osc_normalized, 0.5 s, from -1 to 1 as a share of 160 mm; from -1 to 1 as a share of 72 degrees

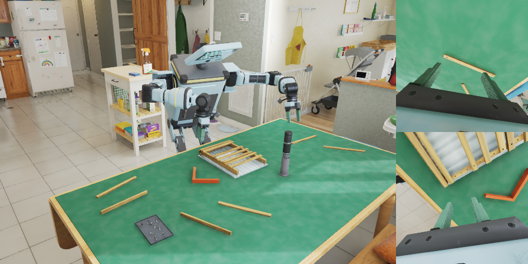R 573 -209 145, 0 -9 -100, 100 -6 1, 44. L 521 480 123, 33 -3 -94, -26 96 -12, 94. Base. Camera 1997 -847 804, -85 37 -37, 40 91 0

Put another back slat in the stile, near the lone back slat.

[0.000, 0.000, 0.000, 0.000, 0.000, 0.000, 0.21, 0.129, 0.329, -0.196, 0.109, -0.064, -0.073, -0.79, 0.000, 0.000, 0.000]
